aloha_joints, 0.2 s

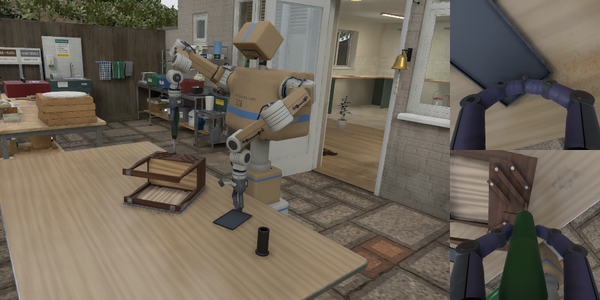R joints 126 22 -118 106 -69 27 -54, 380 -202 299, -1 -2 -100, -70 -71 2, 23, tips 0 -21 145, 0 19 146. L joints 81 28 -124 103 -54 -16 -128, 314 235 21, 0 -1 -100, -34 -94 1, 0, tips 0 7 130, 0 -6 130. Torso joints 549. Base. Camera 1124 1257 654, -56 -78 -28, -82 57 4
[1.422, 0.495, -2.158, 1.802, -0.938, -0.280, -2.232, 0.00, 0.000, 0.007, 0.130, 0.000, -0.006, 0.130, 2.192, 0.379, -2.062, 1.846, -1.204, 0.474, -0.950, 0.18, 0.000, -0.021, 0.145, 0.000, 0.019, 0.146, 0.549, 0.000, 0.000, 0.000]

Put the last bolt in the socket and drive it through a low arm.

[1.422, 0.495, -2.158, 1.802, -0.938, -0.280, -2.232, 0.00, 0.000, -0.004, 0.123, 0.000, 0.011, 0.117, 2.190, 0.377, -2.064, 1.845, -1.205, 0.471, -0.949, 0.07, 0.000, 0.006, 0.133, 0.000, -0.020, 0.124, 0.549, 0.000, 0.000, 0.000]
